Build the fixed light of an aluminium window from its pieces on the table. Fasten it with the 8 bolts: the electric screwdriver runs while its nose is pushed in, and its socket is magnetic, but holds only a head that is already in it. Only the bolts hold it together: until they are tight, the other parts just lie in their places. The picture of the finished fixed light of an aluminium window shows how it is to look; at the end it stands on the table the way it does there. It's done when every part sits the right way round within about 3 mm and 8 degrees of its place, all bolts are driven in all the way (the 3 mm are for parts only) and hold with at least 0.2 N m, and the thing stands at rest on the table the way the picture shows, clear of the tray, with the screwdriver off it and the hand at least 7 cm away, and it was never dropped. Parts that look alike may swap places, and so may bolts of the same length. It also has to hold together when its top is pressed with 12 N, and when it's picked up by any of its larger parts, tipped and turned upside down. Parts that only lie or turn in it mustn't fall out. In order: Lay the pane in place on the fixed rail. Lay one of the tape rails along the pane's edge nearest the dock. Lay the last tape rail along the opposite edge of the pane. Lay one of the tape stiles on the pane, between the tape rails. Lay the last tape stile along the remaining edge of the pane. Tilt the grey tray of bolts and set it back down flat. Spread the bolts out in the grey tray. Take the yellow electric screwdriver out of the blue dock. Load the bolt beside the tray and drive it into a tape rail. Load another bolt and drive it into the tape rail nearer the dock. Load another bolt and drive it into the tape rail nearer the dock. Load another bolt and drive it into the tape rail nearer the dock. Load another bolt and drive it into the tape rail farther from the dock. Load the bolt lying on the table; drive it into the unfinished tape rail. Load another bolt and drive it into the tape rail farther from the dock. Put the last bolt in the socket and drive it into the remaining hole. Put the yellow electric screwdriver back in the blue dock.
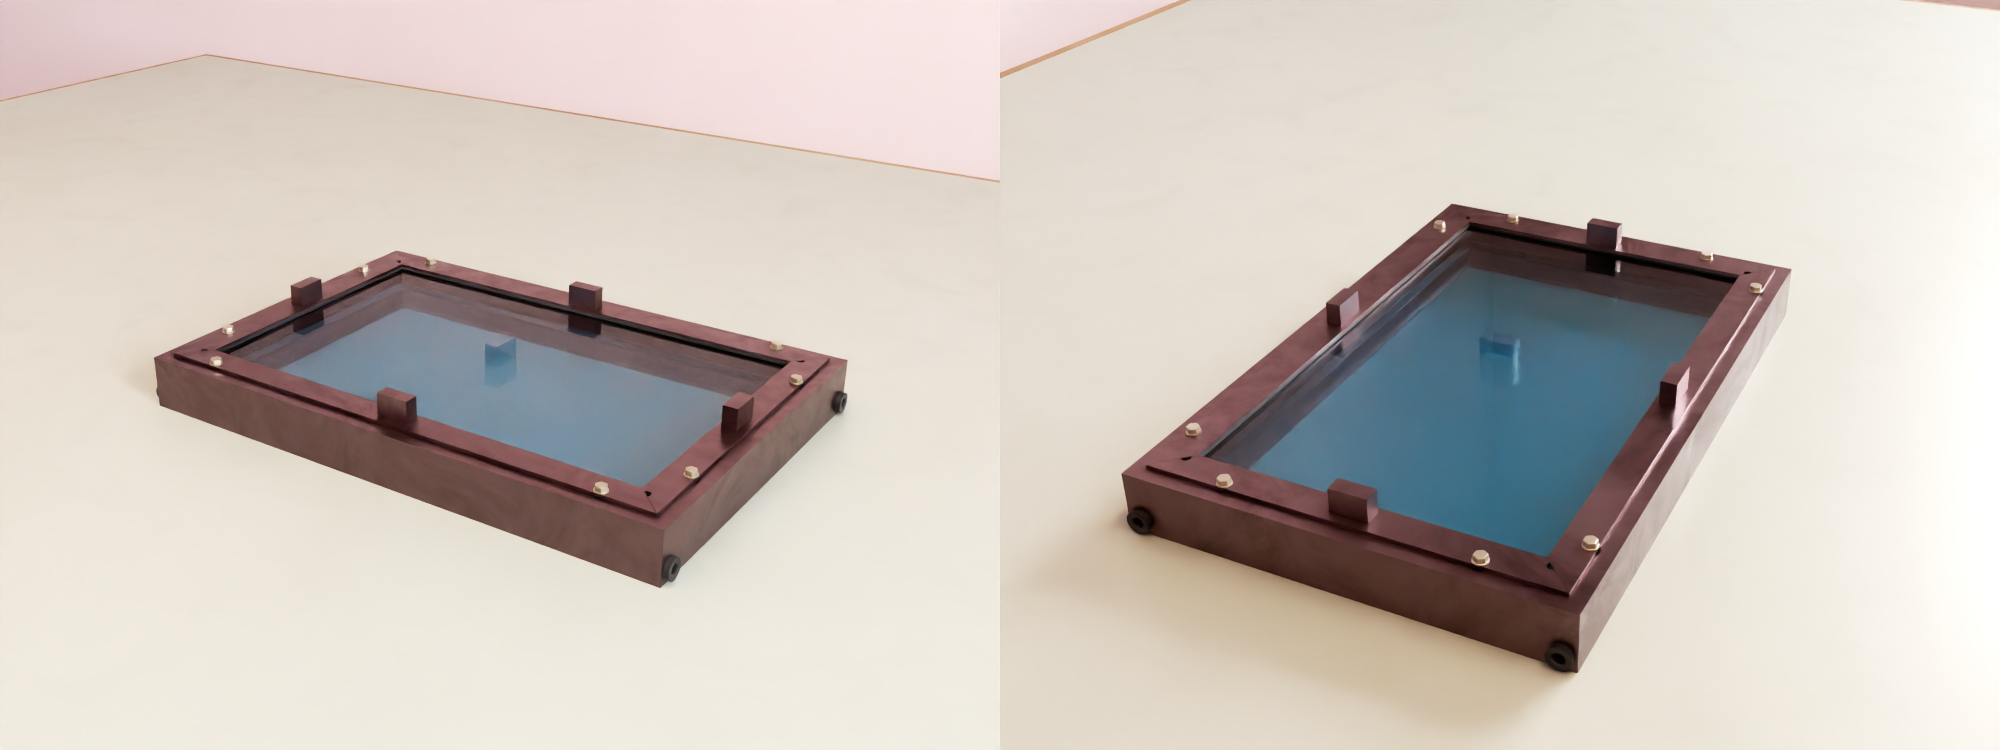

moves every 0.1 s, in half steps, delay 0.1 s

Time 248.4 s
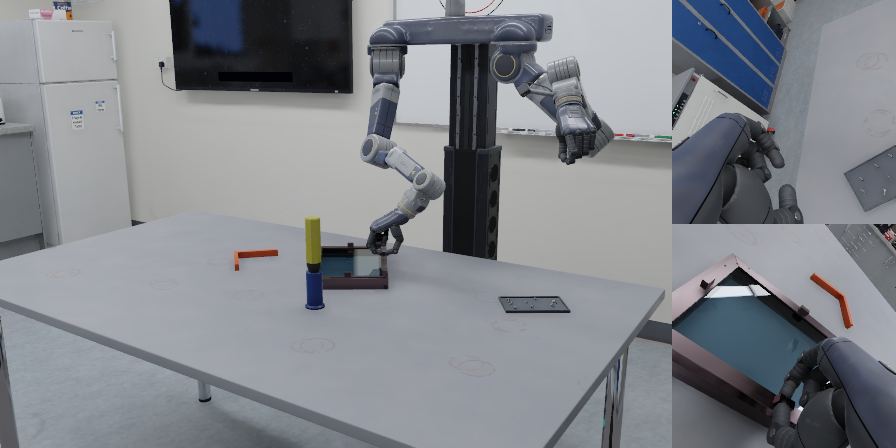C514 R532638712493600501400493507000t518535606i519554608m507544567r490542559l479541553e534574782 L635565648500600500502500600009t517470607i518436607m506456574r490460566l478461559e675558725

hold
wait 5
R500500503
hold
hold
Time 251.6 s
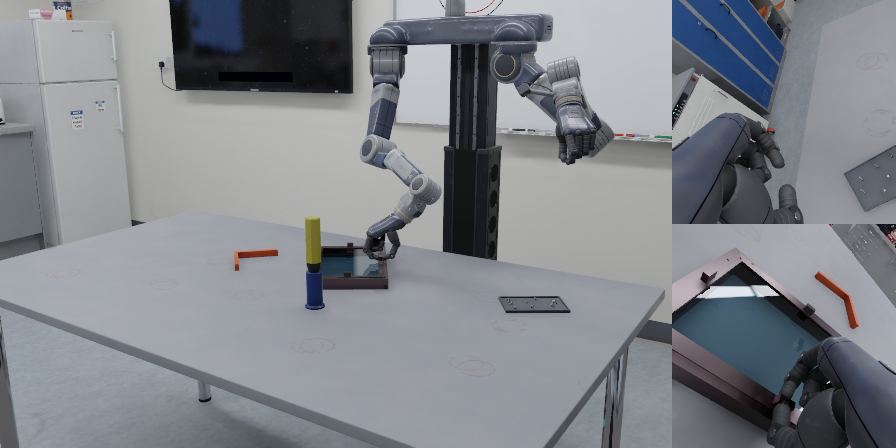C514 R529641712494600501400494506000t518535606i519554608m507544567r490542559l479541553e534574783 L635565648500600500502500600009t517470607i518436607m506456574r490460566l478461559e675558725

hold
hold
Ri500497499
hold
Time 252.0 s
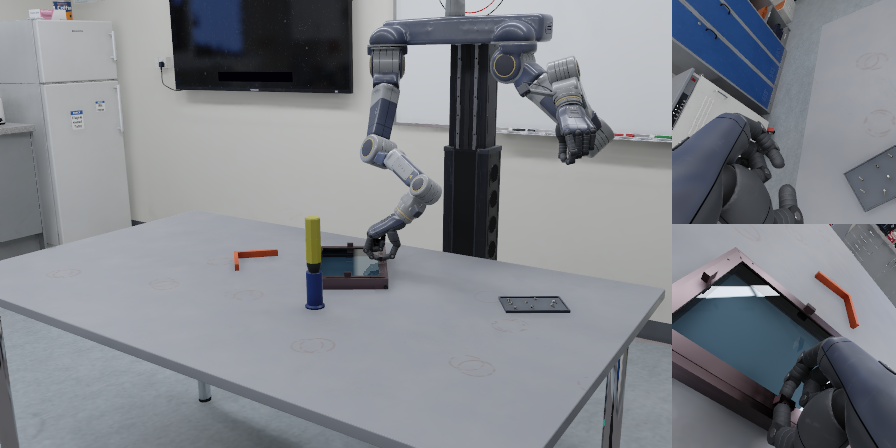C514 R530641712494600501400494506000t518535606i519554608m507544567r490542559l479541553e534574782 L635565648500600500502500600009t517470607i518436607m506456574r490460566l478461559e675558725

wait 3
Rt500502499i500499499
Rt501500500i500499500
Rt500498500i500502500
Rt500497500i500503500
Rt500495501i500506500
Rt500495501i499508500m500500504r500500502l500498502
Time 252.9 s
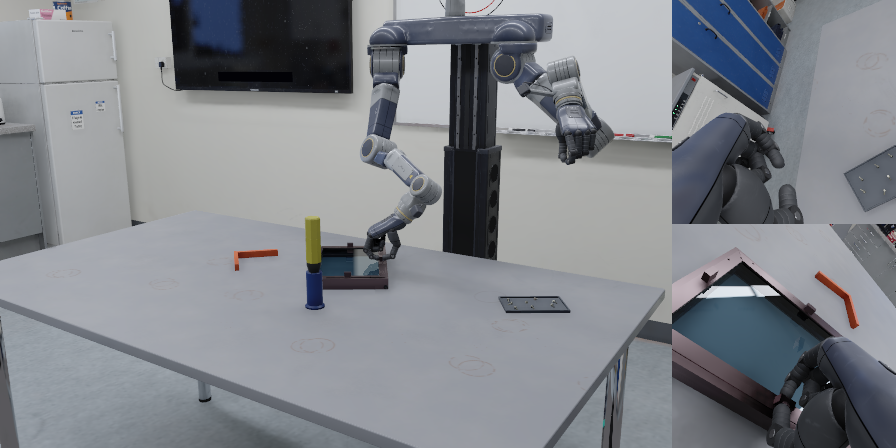C514 R530641712494600501400494506001t518534606i519555608m507544567r490542559l479541553e534574782 L635565648500600500502500600009t517470607i518436607m506456574r490460566l478461559e675558725

Rt500498500m500500506r500501503l500499504
Rt499499500r500499505l500499504
Rm500500504r500499504l500499504
Rr500498504
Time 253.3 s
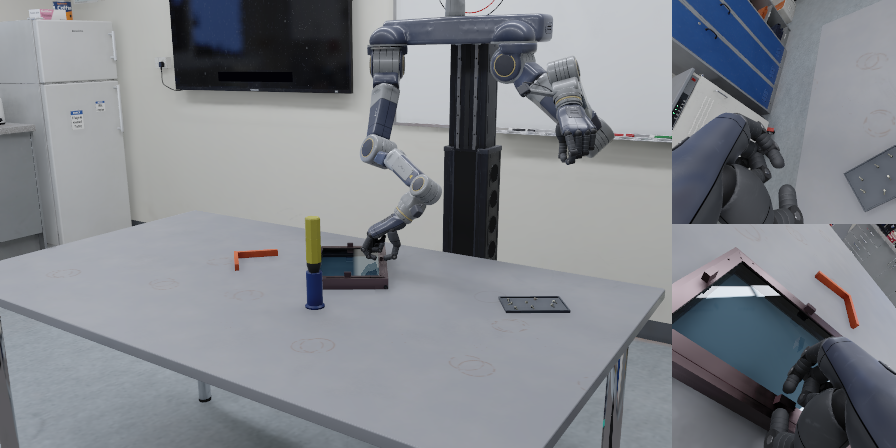C514 R530641712494600501400494506008t518530606i518563608m507543572r490542562l479540557e534574782 L635565648500600500502500600009t517470607i518436607m506456574r490460566l478461559e675558725

hold
Rl500500501
hold
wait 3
R500498503
